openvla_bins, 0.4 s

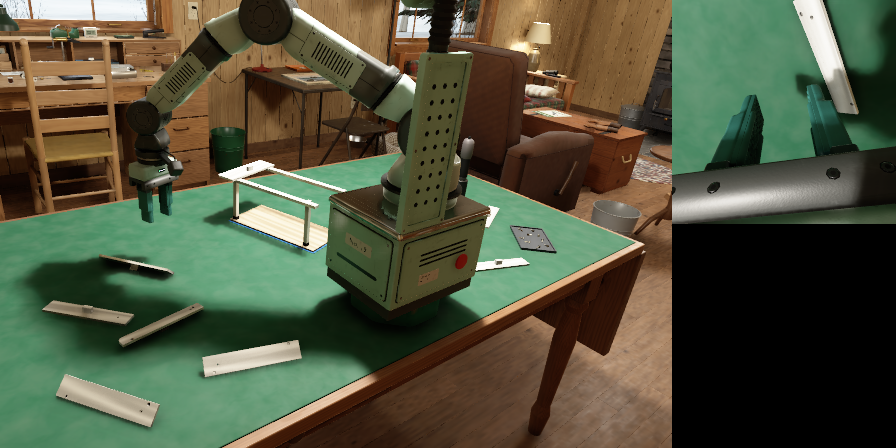R -404 -25 1182, -8 90 42, -52 33 -79, 42. Camera 1392, 8 -90 -42

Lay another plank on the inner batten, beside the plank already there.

104 174 109 132 85 107 113
